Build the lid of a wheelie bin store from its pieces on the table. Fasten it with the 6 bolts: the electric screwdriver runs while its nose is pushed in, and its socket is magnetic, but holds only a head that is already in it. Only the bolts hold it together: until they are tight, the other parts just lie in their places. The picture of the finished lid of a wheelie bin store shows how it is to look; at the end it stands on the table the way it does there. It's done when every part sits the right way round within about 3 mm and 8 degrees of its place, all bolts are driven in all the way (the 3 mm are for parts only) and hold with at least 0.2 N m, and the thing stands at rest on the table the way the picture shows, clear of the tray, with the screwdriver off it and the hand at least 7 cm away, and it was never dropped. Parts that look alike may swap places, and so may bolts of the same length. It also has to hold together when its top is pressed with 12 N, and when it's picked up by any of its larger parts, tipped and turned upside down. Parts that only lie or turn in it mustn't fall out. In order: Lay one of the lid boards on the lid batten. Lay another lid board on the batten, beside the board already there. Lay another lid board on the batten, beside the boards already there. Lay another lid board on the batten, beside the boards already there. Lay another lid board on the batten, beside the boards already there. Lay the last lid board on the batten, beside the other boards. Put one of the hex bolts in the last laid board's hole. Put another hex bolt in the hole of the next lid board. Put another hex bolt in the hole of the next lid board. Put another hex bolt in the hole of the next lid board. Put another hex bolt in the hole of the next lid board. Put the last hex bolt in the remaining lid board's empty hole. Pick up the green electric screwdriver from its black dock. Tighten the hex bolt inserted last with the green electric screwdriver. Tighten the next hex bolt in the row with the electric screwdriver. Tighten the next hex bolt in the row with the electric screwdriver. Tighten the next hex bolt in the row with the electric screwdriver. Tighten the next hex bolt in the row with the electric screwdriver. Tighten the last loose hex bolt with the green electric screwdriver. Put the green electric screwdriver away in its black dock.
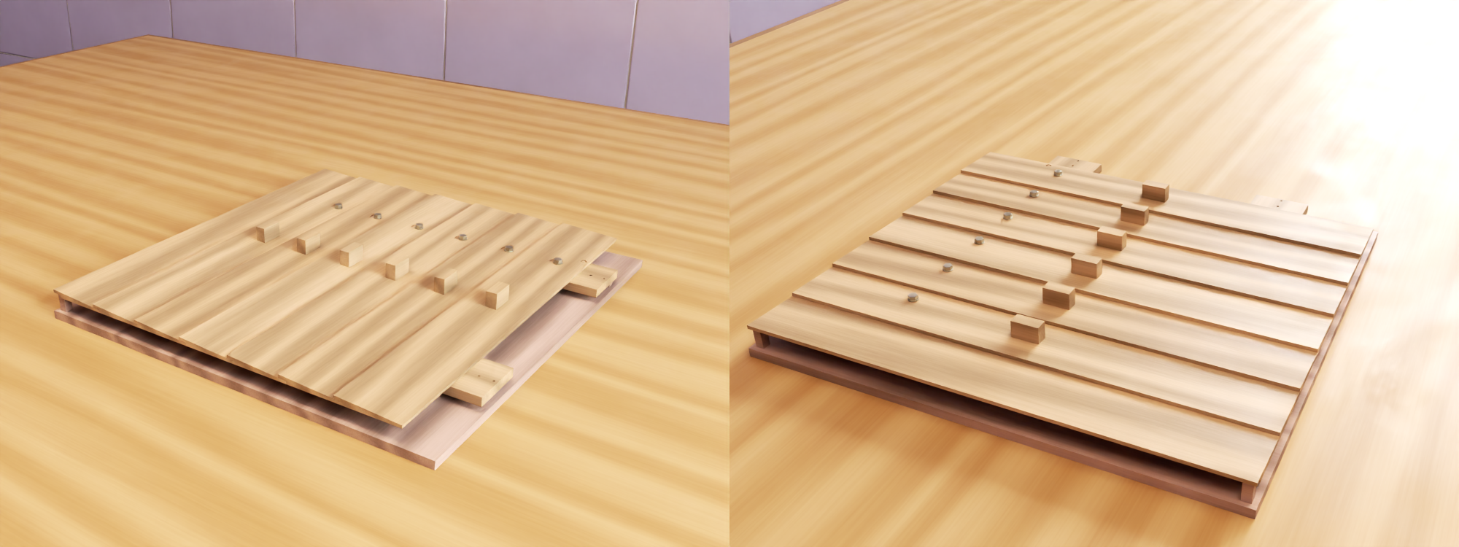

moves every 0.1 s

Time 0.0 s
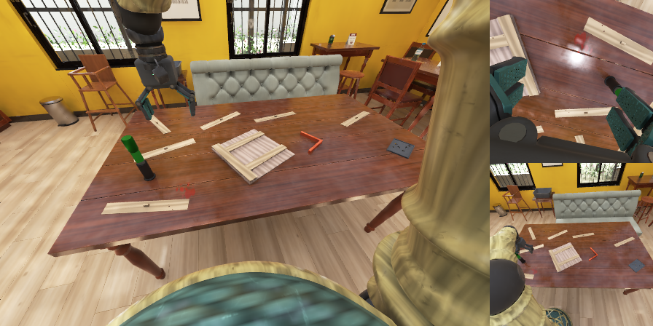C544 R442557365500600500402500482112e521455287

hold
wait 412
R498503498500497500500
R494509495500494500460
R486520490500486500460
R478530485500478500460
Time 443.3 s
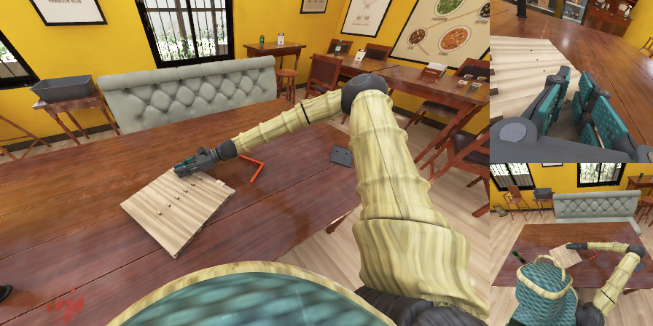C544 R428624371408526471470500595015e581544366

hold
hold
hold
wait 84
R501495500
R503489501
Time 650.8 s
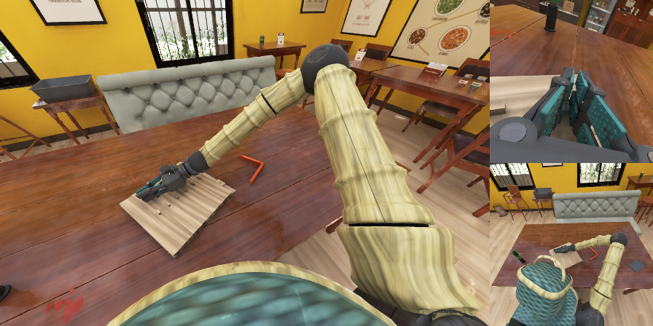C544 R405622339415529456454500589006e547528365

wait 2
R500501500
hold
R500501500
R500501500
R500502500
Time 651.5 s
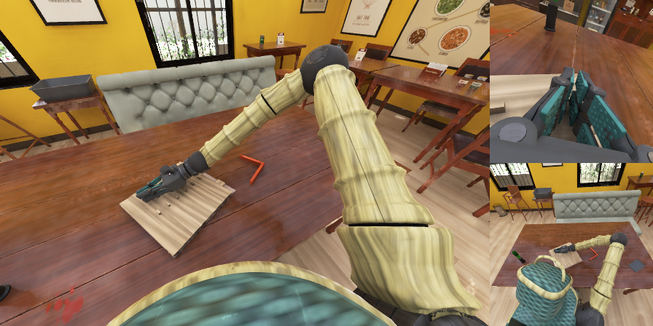C544 R405622339415529456454500589006e547528365

R500502500
R500502500
R500502500
hold
R500502500
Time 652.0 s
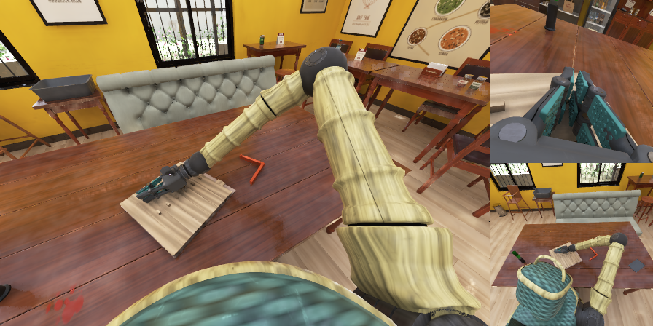C544 R405623339415529456454500589006e547529366

R500500500
hold
hold
hold
hold
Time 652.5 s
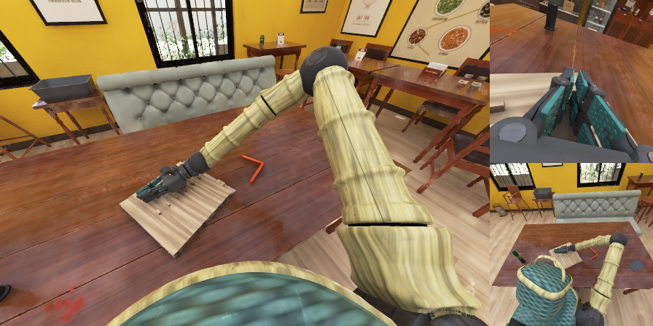C544 R405623339415529456454500589006e547529366

hold
hold
R500500500500500500515
R500500500500500500509
hold
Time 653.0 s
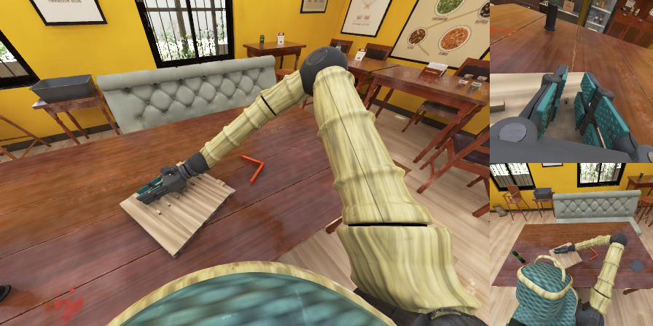C544 R405623339415529456454500589020e547529366

hold
hold
hold
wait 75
R500499500
R500493501
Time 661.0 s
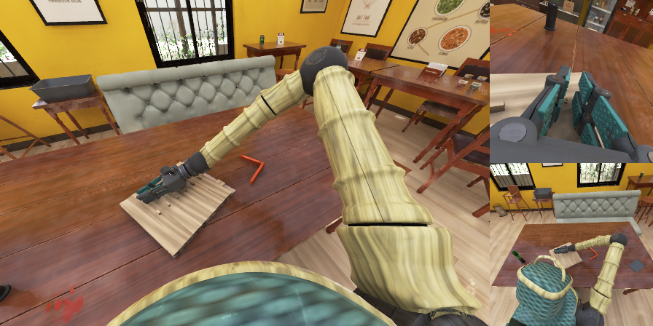C544 R405623339415529456454500589015e547529366

R500484501
R501467501
R501454501
R501448501
R501449502
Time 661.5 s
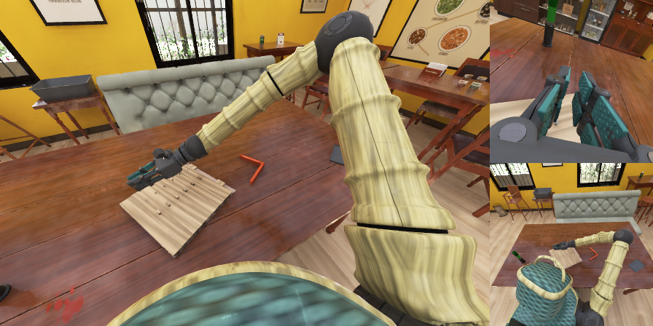C544 R406601340415529456454500589015e550514359

R502449502
R503448500
R503448499e507459471
R502449499
R502449500
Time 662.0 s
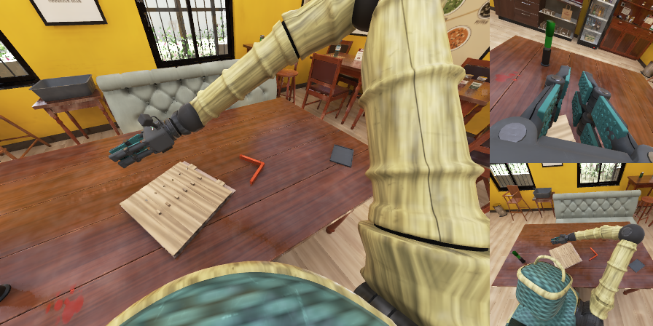C544 R407576340415529456454500589015e554492344

R502453501
R502465501
R500480501
R499492501
hold
